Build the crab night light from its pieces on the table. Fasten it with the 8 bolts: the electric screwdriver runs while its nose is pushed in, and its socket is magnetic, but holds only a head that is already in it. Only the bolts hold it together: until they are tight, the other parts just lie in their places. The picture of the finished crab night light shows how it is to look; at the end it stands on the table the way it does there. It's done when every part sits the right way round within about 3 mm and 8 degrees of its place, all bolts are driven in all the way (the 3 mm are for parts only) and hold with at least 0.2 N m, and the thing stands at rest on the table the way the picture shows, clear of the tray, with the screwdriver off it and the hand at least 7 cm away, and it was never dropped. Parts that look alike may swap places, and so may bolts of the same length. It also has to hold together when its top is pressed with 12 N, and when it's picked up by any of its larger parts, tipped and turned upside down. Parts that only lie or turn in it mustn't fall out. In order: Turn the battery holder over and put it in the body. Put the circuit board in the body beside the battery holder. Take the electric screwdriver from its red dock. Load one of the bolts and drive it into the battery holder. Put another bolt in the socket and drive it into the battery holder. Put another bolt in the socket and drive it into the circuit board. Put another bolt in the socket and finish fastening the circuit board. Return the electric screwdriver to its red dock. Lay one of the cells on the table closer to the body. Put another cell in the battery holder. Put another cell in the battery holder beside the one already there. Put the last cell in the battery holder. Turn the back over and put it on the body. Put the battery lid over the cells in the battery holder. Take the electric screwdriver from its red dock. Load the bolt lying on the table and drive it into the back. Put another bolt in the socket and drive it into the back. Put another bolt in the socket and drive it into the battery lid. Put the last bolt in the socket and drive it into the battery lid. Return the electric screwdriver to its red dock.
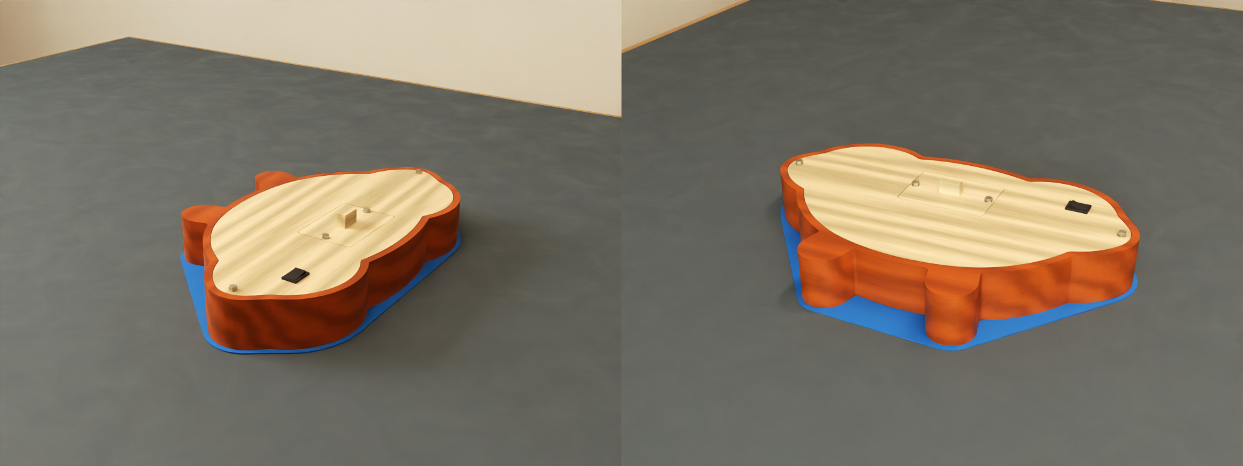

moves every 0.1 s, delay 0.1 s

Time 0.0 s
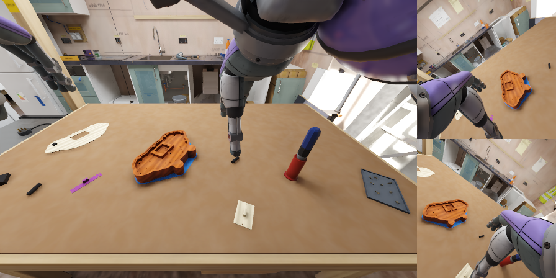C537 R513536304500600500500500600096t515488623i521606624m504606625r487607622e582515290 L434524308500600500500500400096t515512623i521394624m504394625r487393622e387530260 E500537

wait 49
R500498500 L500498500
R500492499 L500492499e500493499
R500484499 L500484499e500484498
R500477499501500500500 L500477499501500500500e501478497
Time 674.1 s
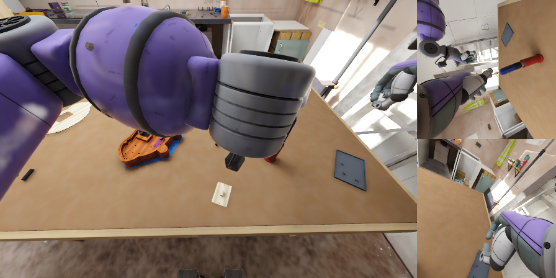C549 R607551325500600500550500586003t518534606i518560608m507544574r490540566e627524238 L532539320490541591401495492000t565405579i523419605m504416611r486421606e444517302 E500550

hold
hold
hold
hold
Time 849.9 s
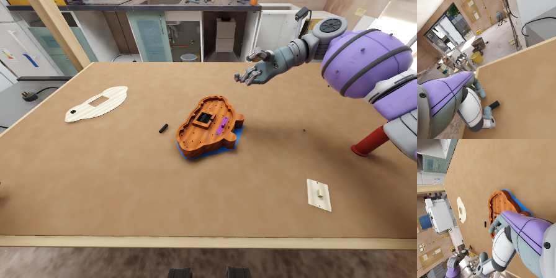C550 R524541351411486457468587538031t516515607i516579608m507543574r490540566e594538290 L361588281500600500590500543012t518472606i517433607m506457574r490460566e377522219 E500550

L501511500
L500512500
L500511500
L500509500
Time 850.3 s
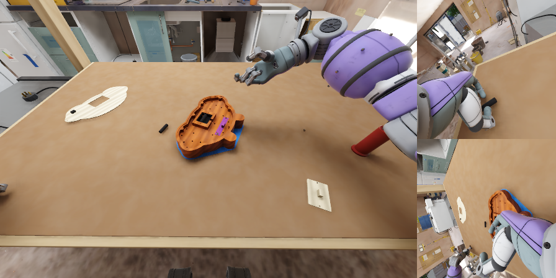C550 R524541351411486457468587538031t516515607i516579608m507543574r490540566e594538290 L362592281500600500590500543012t518472606i517433607m506457574r490460566e377523220 E500550

L500506500
hold
hold
Lt500499500i500501500
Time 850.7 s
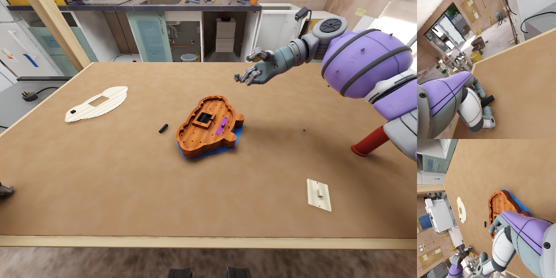C550 R524541351411486457468587538031t516515607i516579608m507543574r490540566e594538290 L362595281500600500590500543012t518472606i517433607m506457574r490460566e377523221 E500550

Lt500495500i500504500
hold
Li501504500
Li501505500
Lt500499500
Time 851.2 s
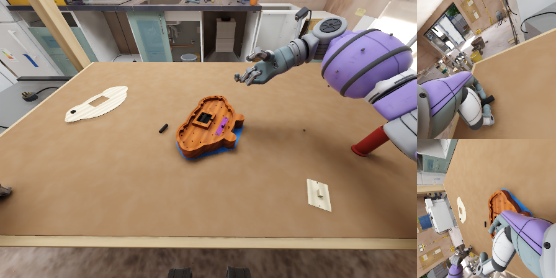C550 R524541351411486457468587538031t516515607i516579608m507543574r490540566e594538290 L362595281500600500590500543006t518468606i518437607m506457574r490460566e377523221 E500550

Lt500499500i500505500
Lt500498500i500505500
Lt500497500
Lt500500499i500501499
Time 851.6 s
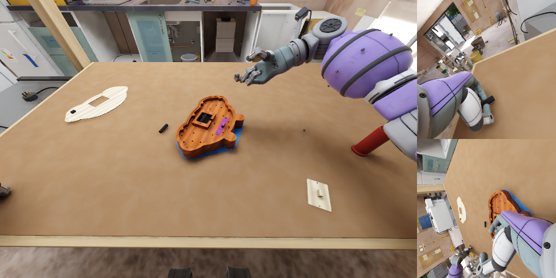C550 R524541351411486457468587538031t516515607i516579608m507543574r490540566e594538290 L362595281500600500590500543002t518466607i518442608m506457574r490460566e377523221 E500550

Lt500498498i500502498m500500497r500500498
Li501503498r500500497
Lt501496498m500500497
Li501504499m500500497r500500497
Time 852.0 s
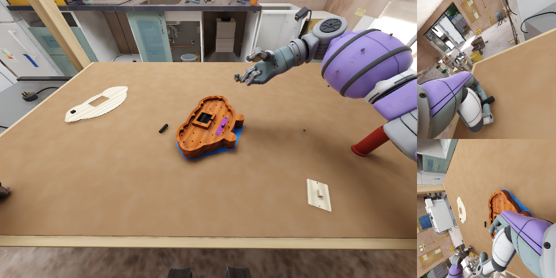C550 R524541351411486457468587538031t516515607i516579608m507543574r490540566e594538290 L362595281500600500590500543001t517466606i518443607m506457572r490460564e377523221 E500550

Lm500500497r500500497
Lm500500497
Lm500500497r500500497
Lm500500497r500499498
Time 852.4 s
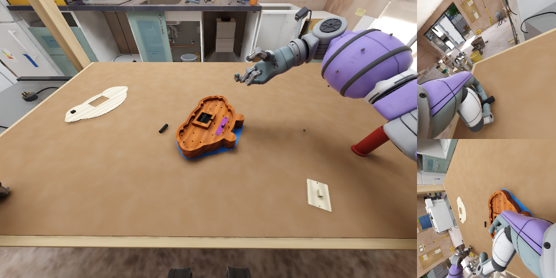C550 R524541351411486457468587538031t516515607i516579608m507543574r490540566e594538290 L362595281500600500590500543001t518466606i519443608m506457568r490460560e377523221 E500550

Lr500499498
Lm500499498
Lr500499499
Lt500497499i500504498
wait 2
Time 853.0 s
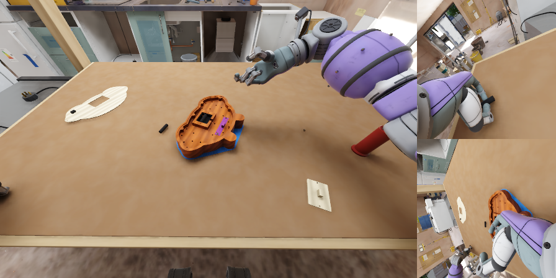C550 R524541351411486457468587538031t516515607i516579608m507543574r490540566e594538290 L362595281500600500590500543001t518466606i519443608m506456565r490458558e377523221 E500550

hold
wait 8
L500496500
L500490500
L500483500
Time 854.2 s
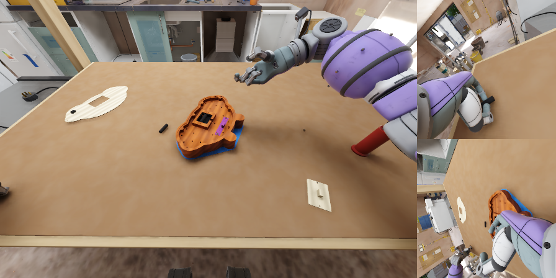C550 R524541351411486457468587538031t516515607i516579608m507543574r490540566e594538290 L362594281500600500590500543001t518466606i518443608m506456565r490458558e377523221 E500550

L500477502
L502479511501502503500
L505486522503505506500
L508495533505508509500
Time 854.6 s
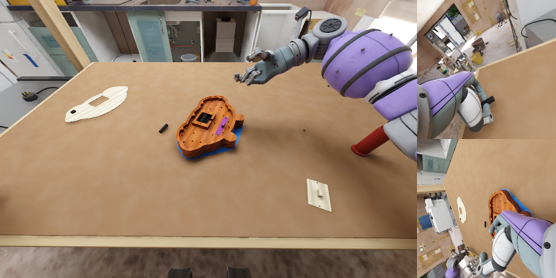C550 R524541351411486457468587538031t516515607i516579608m507543574r490540566e594538290 L362586283498600501591501542001t518466606i518443608m506456565r490458558e377522220 E500550

L511501540506510512500
L514504543507511513500
L517503542508511512500
L520501540509511511500
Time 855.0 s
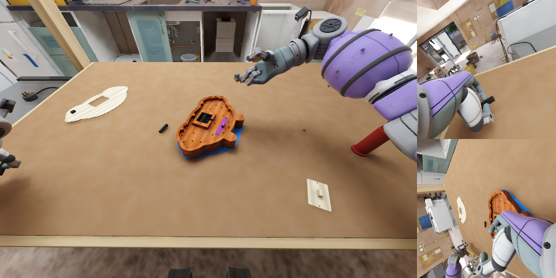C550 R524541351411486457468587538031t516515607i516579608m507543574r490540566e594538290 L366585300483598510595514529001t518466606i518443608m506456565r490458558e377527231 E500550

L523498538510511510500e505508526
L525497536510511509500
L527497537511511509500
L528499536510510508500
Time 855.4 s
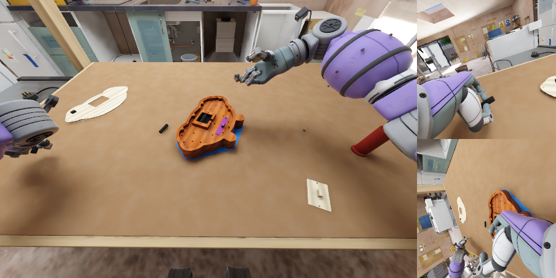C550 R522544348410486458469587538031t516515607i516579608m507543574r490540566e591541286 L373587316471592528596525515001t518466606i518443608m506456565r490458558e377534241 E500550

L529497535511510507500
L532494532512510506500t500497499
L536493528512511505500
L537493526512510505500e511507521
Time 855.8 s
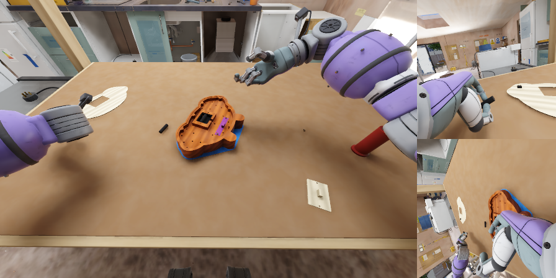C550 R522544348410486458469587538031t516515607i516579608m507543574r490540566e591541286 L386585332468582546594534506001t518466606i519443608m506456565r490458558e381539252 E500550

L536492526512510504500
L537491525512510504500
L537492521512510503500
L539490518512510502500e513506518
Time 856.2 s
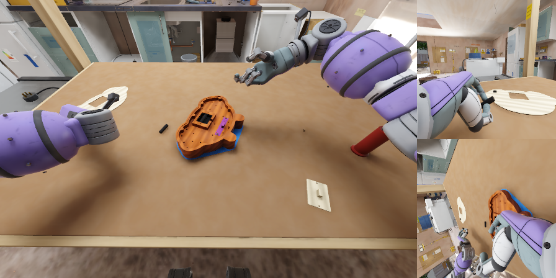C550 R522544348410486458469587538031t516515607i516579608m507543574r490540566e591541286 L400582342471572563592539499001t517466606i519443608m506456565r490458558e386543261 E500550

L540487516512510502500
L541487515512510501500
L541489513512510501500e515507517
L542489512513510500500
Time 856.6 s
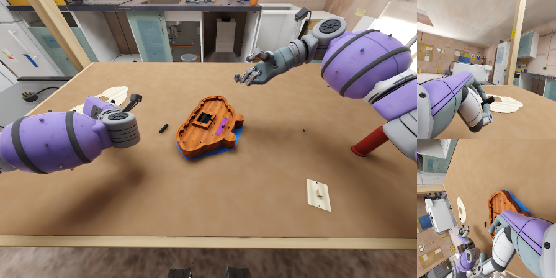C550 R522544348410486458469587538031t516515607i516579608m507543574r490540566e591541286 L417576351478558578590543493001t517466606i519444608m506456565r490458558e392546269 E500550

L544487512513510500500e518518513
L543486508512510500500e518526507
L542486503512510499500e518529503
L541485499513509498500e518529500
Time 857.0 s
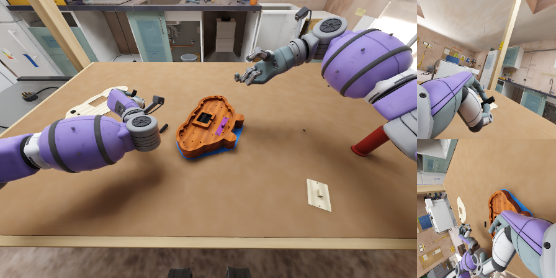C550 R524541351411486457468587538031t516515607i516579608m507543574r490540566e594538290 L441566359492541591588545488001t517466606i519444608m506456565r490458558e403550276 E500550

L541485497513509497500e520531499
L542484496513510498500e522531498
L542483496513510498500e523527500
L542481494513510497500
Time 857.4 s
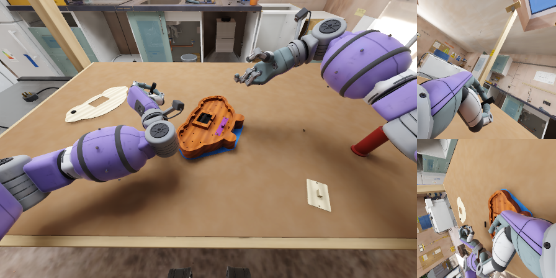C550 R522544348410486458469587538031t516515607i516579608m507543574r490540566e591541286 L458562356507523597588545483001t517466606i519444608m506456565r490458558e409566275 E500550

L541481491513510496500
R494498497 L540481488513510496500
R487498494 L538482486512510495500e520512503
R481497491 L537482483512510495500
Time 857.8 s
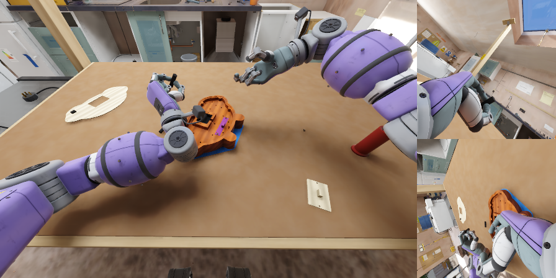C550 R522544348410486458469587538031t516515607i516579608m507543574r490540566e592541286 L474554353520506598587544479001t517466606i519444608m506456565r490458558e418572277 E500550

R477496489 L537481481513509495500t501497499
R478496489 L535481483512509495500
R481498491 L532484485511509495500t501496499i501504498
R482498493 L524489489509507496500e514500505
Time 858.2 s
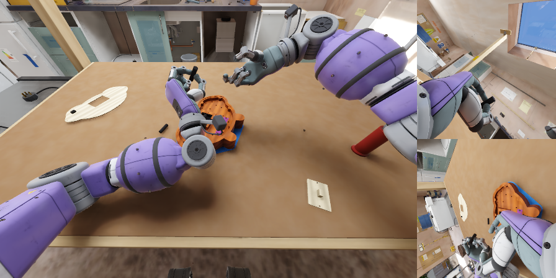C550 R515539347411486457468587538031t516515607i516579608m507543574r490540566e594539289 L493542348532487594588542476001t518466606i519444608m506456565r490458558e430573281 E500550

R482498493 L516493493506504498500
R483498492 L509496496503502499500
R487498493
R492498496 L501500500500501500500
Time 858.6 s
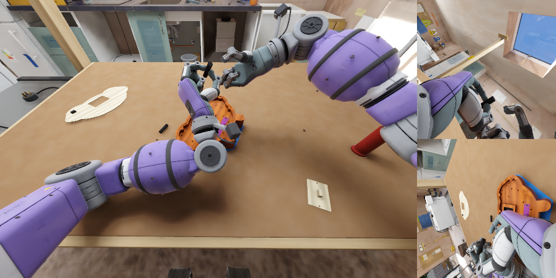C550 R505541340410486458469587538031t516515607i516579608m507543574r490540566e591543285 L501540340540475588587540472001t518466607i519444608m506456565r490458558e432577280 E500550

hold
hold
R500500500
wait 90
Lt501495498
hold
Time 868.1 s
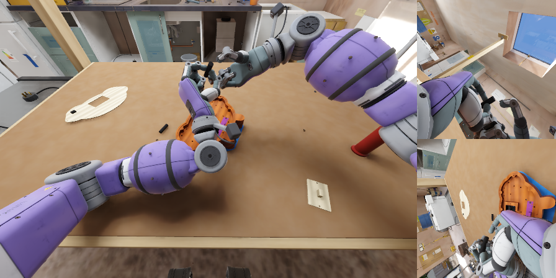C550 R503541339410486458469587538031t516515607i516579608m507543574r490540566e591543286 L501540340541475588587540471001t518466607i519444608m506456565r490458558e432577280 E500550

hold
hold
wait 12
Lt500496498
hold
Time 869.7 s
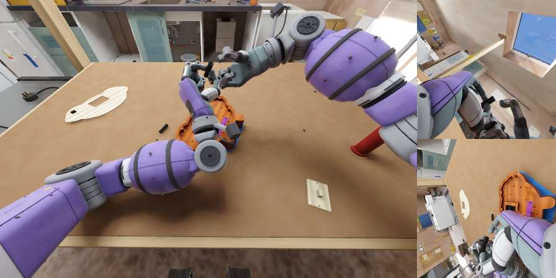C550 R503541339410486458469587538031t516515607i516579608m507543574r490540566e591543286 L501540340541475588587540471001t518465607i519444608m506456565r490458558e432577280 E500550

hold
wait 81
Lt501496498
hold
hold
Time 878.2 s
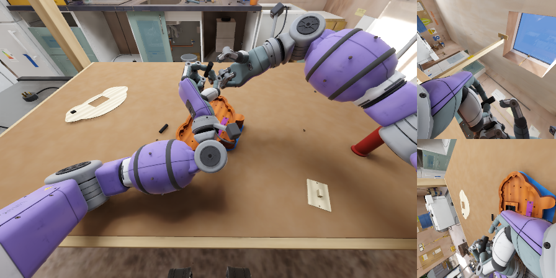C550 R503541339410486458469587538031t516515607i516579608m507543574r490540566e591543286 L501540340541475588587540471001t518465607i519444608m506456565r490458558e432577280 E500550

hold
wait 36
Lt500496498
hold
hold
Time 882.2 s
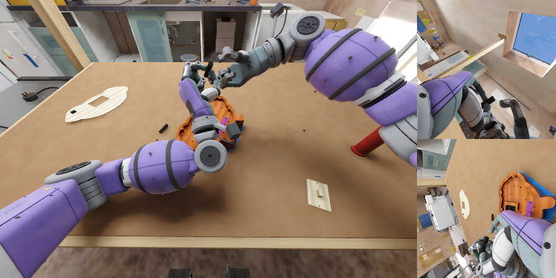C550 R503541339410486458469587538031t516515607i516579608m507543574r490540566e591543286 L501540340541475588587540471001t518466606i519444608m506456565r490458558e432577280 E500550

hold
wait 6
R498499500499500500500
R496498500
R494498498499501500500e500496501
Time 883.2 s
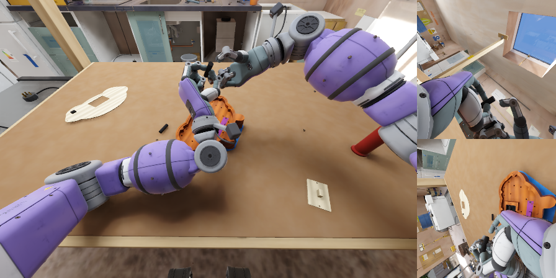C550 R502540339410486458469587537031t516515607i516579608m507543574r490540566e591543286 L501540340541475588587540471001t518466606i519444608m506456565r490458558e432577280 E500550

R494499497
R496499498
hold
hold
